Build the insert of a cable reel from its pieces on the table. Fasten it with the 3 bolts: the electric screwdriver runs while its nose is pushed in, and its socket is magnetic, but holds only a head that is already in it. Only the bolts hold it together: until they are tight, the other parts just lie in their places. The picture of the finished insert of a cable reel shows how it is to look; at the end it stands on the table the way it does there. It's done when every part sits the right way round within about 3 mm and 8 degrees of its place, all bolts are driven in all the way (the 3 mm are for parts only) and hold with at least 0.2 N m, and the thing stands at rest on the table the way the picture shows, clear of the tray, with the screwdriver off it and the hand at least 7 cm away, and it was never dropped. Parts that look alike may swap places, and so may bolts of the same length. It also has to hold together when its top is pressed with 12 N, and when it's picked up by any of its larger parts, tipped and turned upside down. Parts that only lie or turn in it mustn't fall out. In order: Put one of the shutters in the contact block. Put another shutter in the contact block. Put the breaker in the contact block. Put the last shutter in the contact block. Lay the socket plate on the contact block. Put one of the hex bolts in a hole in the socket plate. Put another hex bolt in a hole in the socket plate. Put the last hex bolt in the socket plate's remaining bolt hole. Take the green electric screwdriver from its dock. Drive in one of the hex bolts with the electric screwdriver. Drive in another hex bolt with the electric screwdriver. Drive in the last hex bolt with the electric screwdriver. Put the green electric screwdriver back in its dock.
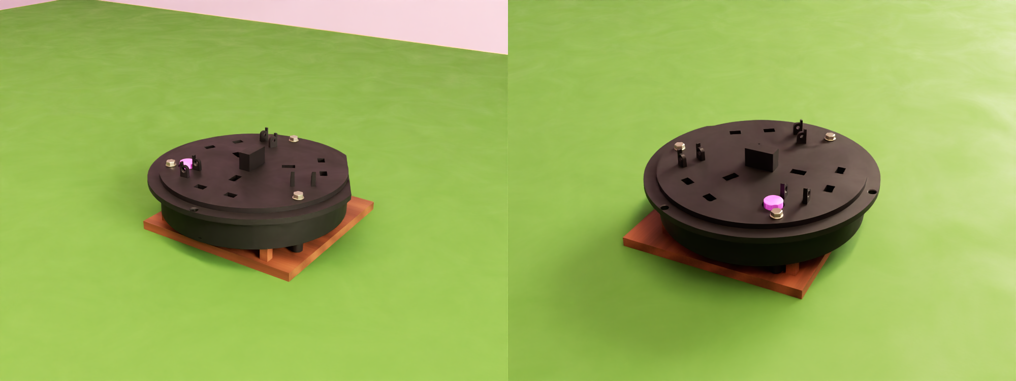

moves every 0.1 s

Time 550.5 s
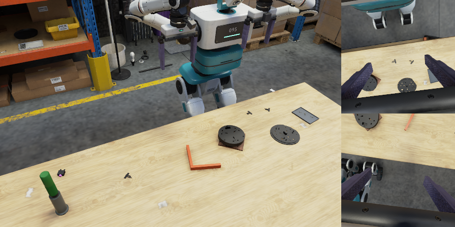C541 R507644495500600500409500459128e460605546 L603649549500600499591500540128e668610575

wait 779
L500500500500500500460
L502504499500499500460e502498503
L504509497500497500460e505495508
L509518494500494500500e510494512
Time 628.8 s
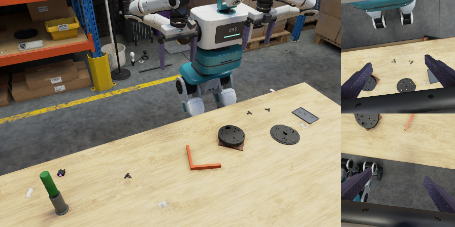C541 R507644495500600500409500459128e460605546 L604651549500600500591500542125e669609576

L513528491500491500460e513499512
L518537488500489500460
L521541486500487500460
L521543486500486500460
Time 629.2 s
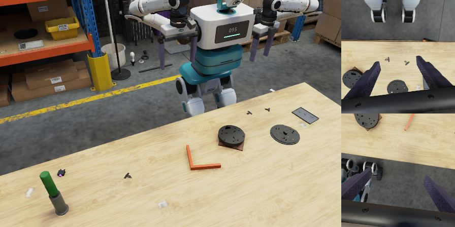C541 R507644495500600500409500459128e460605546 L612666543500600500583500556088e676613579

L519545486499486500460e515519503
L518546485499486500472
L519546485500486500500
L520547485500486500500
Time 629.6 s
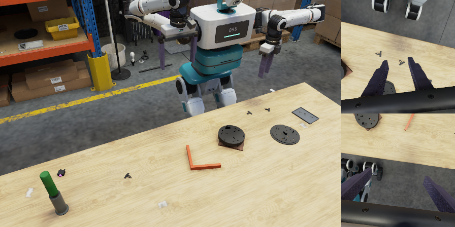C541 R507644495500600500409500459128e460605546 L620687537500600500569500573043e682623580

L521548484499485500500
L520549484499485500500
L520548485499486500500
L520546486499486500500
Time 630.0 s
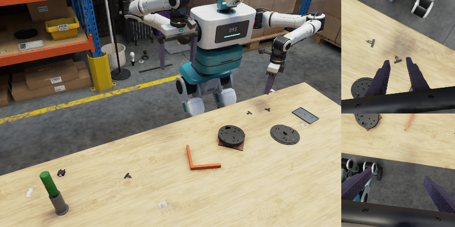C541 R507644495500600500409500459128e460605546 L628706531500600500553500585039e685634580

L519543487500487500500
L515538490500490500500
L510532493499493500500
L506523497
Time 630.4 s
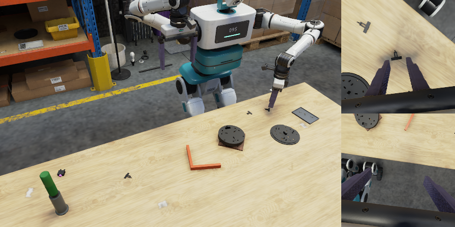C541 R507644494500600500409500459128e460605546 L635725525500600500536500593039e686643579

L503514499
L501506499
L500502500
hold
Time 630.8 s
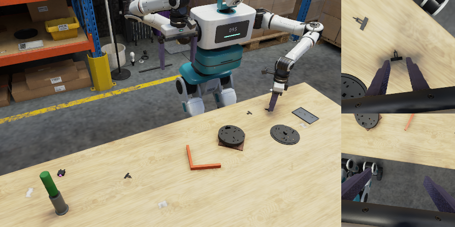C541 R507644495500600500409500459128e460605546 L636729525500600499536501593039e686645579

L500500500500499500500
hold
hold
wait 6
L500503498
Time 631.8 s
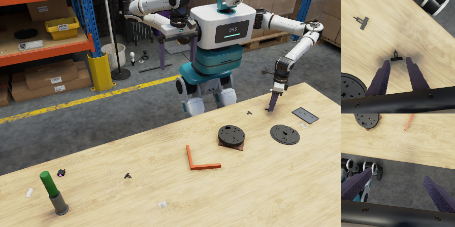C541 R507644495500600500409500459128e460605546 L636729525500600499535501594039e686645579

L500507497501500499500
L501509498
L500508499
L500505499
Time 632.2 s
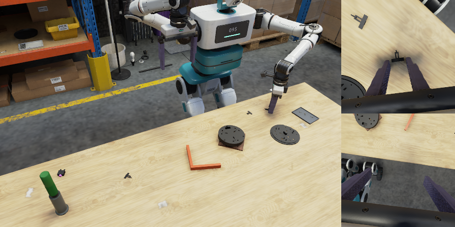C541 R507644495500600500409500459128e460605546 L636733524501600500535499594039e685647578

hold
hold
L500500500500500500487
hold
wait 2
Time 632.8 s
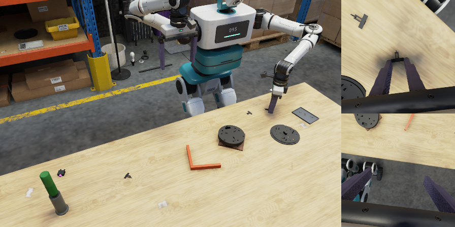C541 R507644495500600500409500459128e460605546 L636733524501600500535499594030e685647578

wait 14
R500501500500501500500
R499502500501503498500
R499504500501507497500
R499506500502511495500
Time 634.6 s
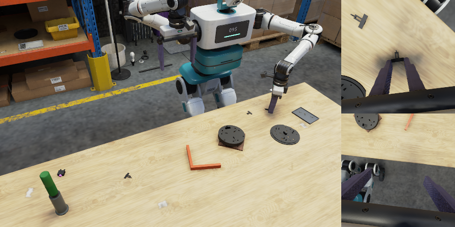C541 R507645494503600501407503464128e459607547 L636733524501600500535499594030e685647578

R499507500503514493500e493508504
R499510499504517492500
R499512499506521491500
R500514499508524489500e489515503 L500500500
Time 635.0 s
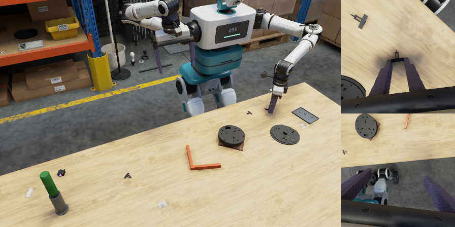C541 R506650494515599505402516490128e456612548 L636733524501600500535499594030e685647578

R503515499510526488500
R505516499512528488500e489520503
R507517498514529487500
R510517497517531486500e490525501
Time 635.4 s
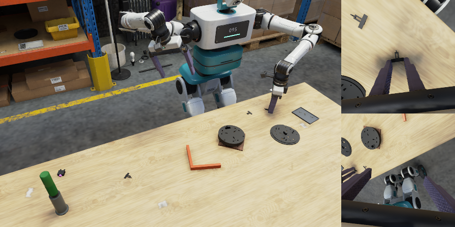C541 R508657494537592511412532535128e451621549 L636733524501600500535499594030e685647578

R513518497521531486500
R517518497524531487500
R521517496527531487500
R524516495530530488500e497529494
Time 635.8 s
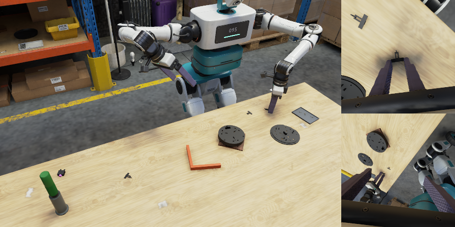C541 R516665492563576517447525581128e447634548 L636733524501600500535499594030e685647578

R528515495533527488500e500530491
R531514495536525489500
R534512495538523491500e505531488
R537509495539520492500e508529486
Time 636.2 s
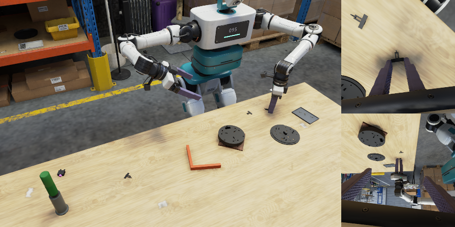C541 R529671490582553524484481597128e448647543 L636733524501600500535499594030e685647578

R539508496540517494500e510526485
R540507496540514496500e512523484
R541505497540512497500
R541504499540509499500e515518484
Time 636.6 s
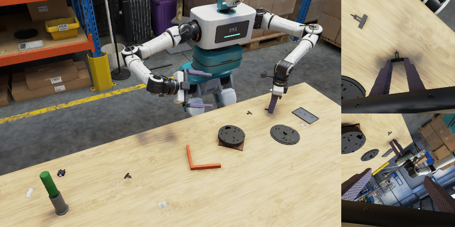C541 R544673489590532530499434575128e454659536 L636733524501600500535499594030e685647578

R540504501539506501500
R539503501537505503500e517512483
R537504503535503504500
R535502504532502505500e516506485
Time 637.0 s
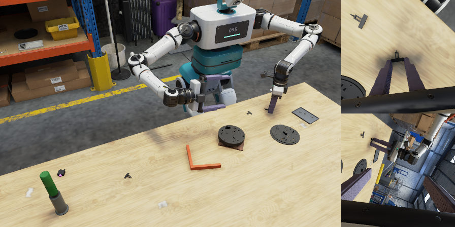C541 R562675489592514535505403526128e462665528 L636733524501600500535499594030e685647578

R533502504529501506500
R529501504525500506500e515503487
R526502505523499506500
R523502504520499506500
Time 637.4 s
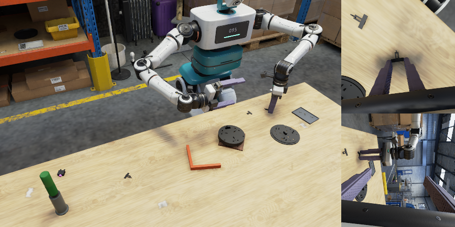C541 R576676491592506540513402483128e469667522 L636733524501600500535499594030e685647578

R520502504516500505500e510499492
R515501504513500504500
R511500503510499504500
R508501502506499503500
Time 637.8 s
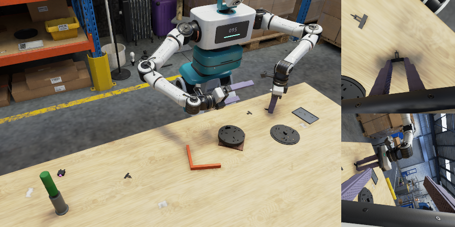C541 R585676492591502542521411459128e473667519 L636733524501600500535499594030e685647578

R504501501503500501500
hold
hold
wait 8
R500500500500500500460
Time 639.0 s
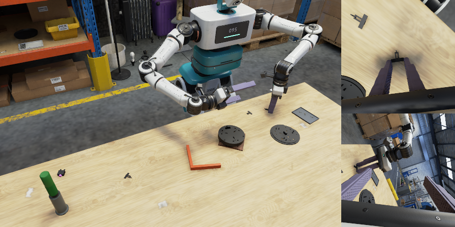C541 R586676493591502542522413457128e474667519 L636733524501600500535499594030e685647578

R504500502500500500460 L500498500
R510500505500500500460 L500495500
R520501509500500500460 L499489498498501503500
R531501513500500500460 L497483495497502507500
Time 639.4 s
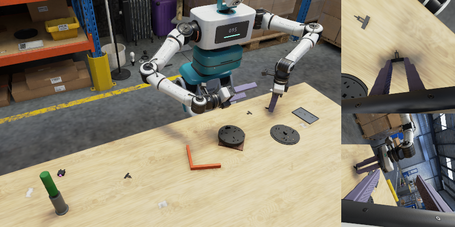C541 R592677495591502542522413457088e475668518 L636730523498600498536502593030e686647579

R539501517500500500460 L493478492494503513500
R541501520500500500460 L488475488491503518500
R535500518500501500460 L486472485488504524500
R526501513500501501467 L484469482486506529500
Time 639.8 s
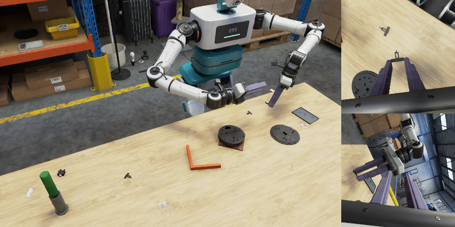C541 R608677503591502542522413457021e483672515 L631718518467593485537527589030e693648588

R517501508 L484468482484506531500
R511500505500500500500 L485467482483505530500
R505500502 L484464481482504529500e506524522
L484462481481504530500
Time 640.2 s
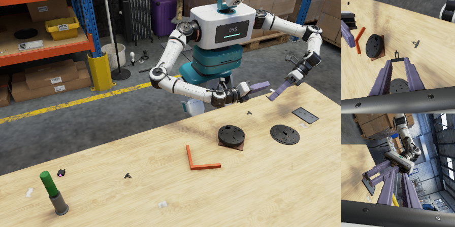C541 R612677505591502542522413457017e486672513 L624704511433568471526558577030e698658600

L486462482481504530500
L488464484482503529500
L489466486483502526500
L490469488484501524500
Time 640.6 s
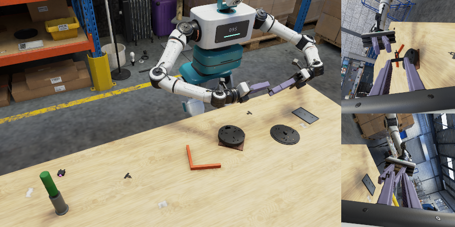C541 R612677505591502542522413457017e486672513 L619686503410520461495583555030e695673603

L493477491488501518500
L496486494492500512500
L497493497496500506500
hold
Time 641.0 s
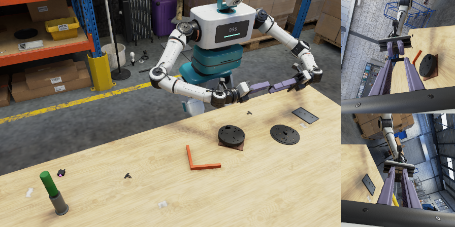C541 R612677505591502542522413457017e486672513 L617681501408502460482587546030e691682602

hold
hold
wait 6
R502500502
R504500504
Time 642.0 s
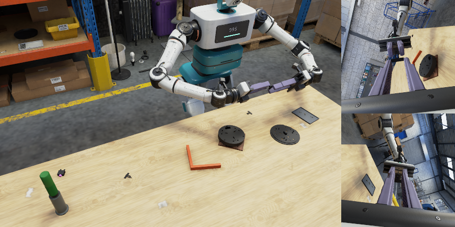C541 R613677505591502542522413457017e486672513 L617681501408502460482587546030e691682602

R506500506
R508500505
R507500503
R503500501
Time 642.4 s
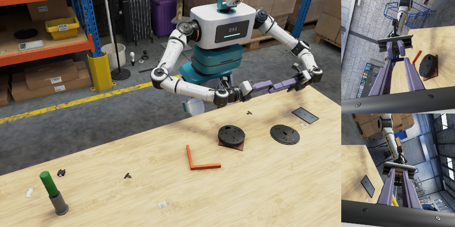C541 R616677507591502542522413457017e488672513 L617681501408502460482587546030e691682602

hold
R500500500499500500490
R500500500
hold
hold
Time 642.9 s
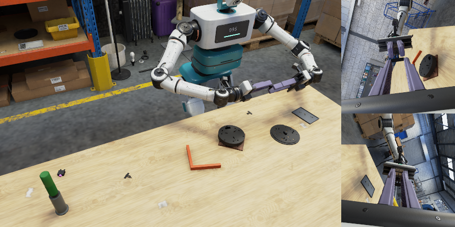C541 R616677507591503542522412457008e488672513 L617681501408502460482587546030e691682602

hold
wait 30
L501500500500500500514
L501500500500500500509
hold
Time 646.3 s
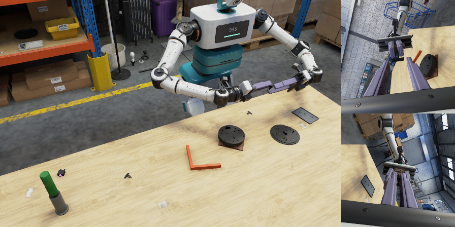C541 R616677507591503542522412457008e488672513 L617681501408502460482587546044e691682602

hold
hold
hold
hold
R499500500 L502500501
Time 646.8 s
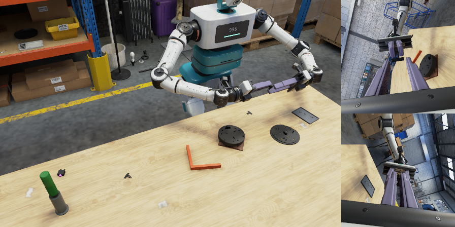C541 R616677507591503542522412457008e488672513 L617681501408502460482587546039e691682602

R498500499 L505499503
R495503496499500503500 L511500505501500500500
R490507492496500506500 L516502508502500499500e508492509
R485514485490500512500 L514507510507499496500
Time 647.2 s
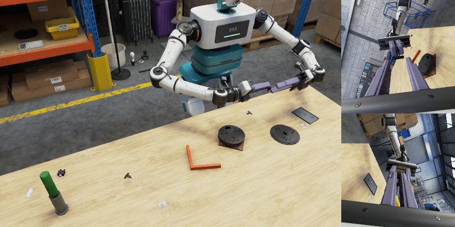C541 R613679506590508542526412460008e486670513 L622681503409504460482586548039e693680605

R481522478486499519500 L509513510513499492500
R476528473482498524500 L500520510521497488500
R472532469479497528500 L492527510528495484500
R469532466478496530500e511461491 L487530510530493482500
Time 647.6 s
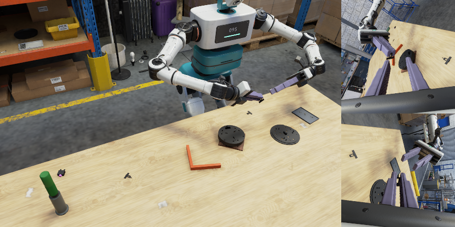C541 R603690495580548537556419483008e486657509 L622690507413531461494570571039e698669607

R468532465479496531500 L487530510530491481500
R467530467480495530500 L487530510529488480500
R467529469481495529500 L487531511529486479500
R468528468482494529500 L488529511527483479500
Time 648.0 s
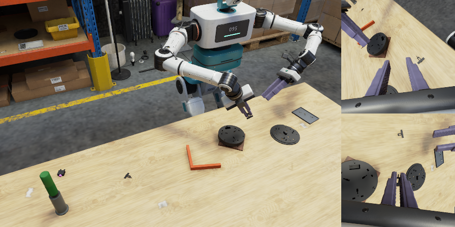C541 R588703480547586522587451508008e494644506 L616703512435570471496535594039e697652597

R468528467482493530500 L490527510525482478500
R471525469484494528500 L491527510523481477500
R477522474488495523500 L491527511521479476500
R485520483492496515500 L491526511518479476500
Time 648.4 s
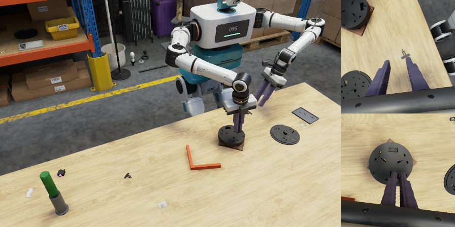C541 R576714467507600503597492523008e507639503 L612716517470594486475506597039e685639578

R493519492496498508500 L492525509514481478500e453483459
R497514498e506502500 L494523507510485483500
R500508500 L496521505507489488500
R502503500 L498515503504494494500
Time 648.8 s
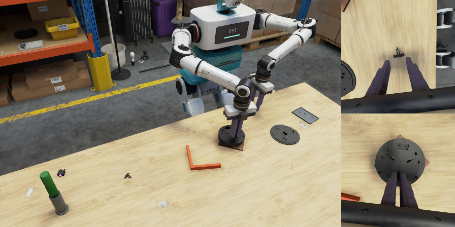C541 R574720464500600500597500524008e511640503 L610726520499600499454500589039e668635564

R501502501 L498510502501498498500
L499506501
L499502500500500500500
hold
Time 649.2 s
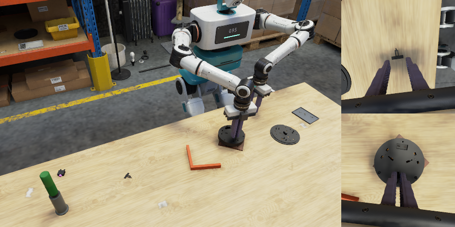C541 R574721465500600500597500524008e511640503 L609729520501600500452500588039e666637563

L500500500
hold
hold
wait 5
R500501500
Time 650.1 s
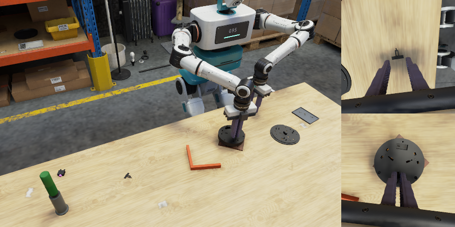C541 R574721465500600500597500524008e511640503 L609729520501600500452500588039e666637563

R500503499500500501500
R500505499
R500506500
R499506500
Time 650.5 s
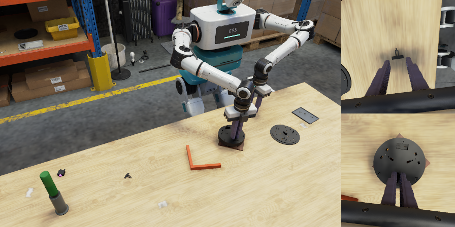C541 R574723464499600500597501524008e512641503 L609729520501600500452500588039e666637563

hold
hold
hold
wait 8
R500501499499499500500
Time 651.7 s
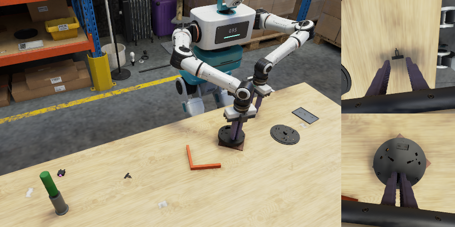C541 R574723464499600500597501524008e511641503 L609729520501600500452500588039e666637563

R500502499498499500500
hold
hold
hold
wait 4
